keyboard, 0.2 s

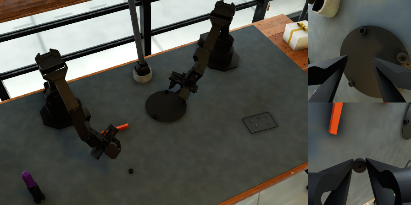R -159 1219 794, 50 84 24, 57 -52 64, 20. L 94 1221 1131, -50 85 20, 84 53 -15, 40. Camera 1310, 0 76 65, 100 0 0

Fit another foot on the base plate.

R> d36 r15 w26 i2 q4 l11 x5 L> d9 r11 s19 i7 q11 j9
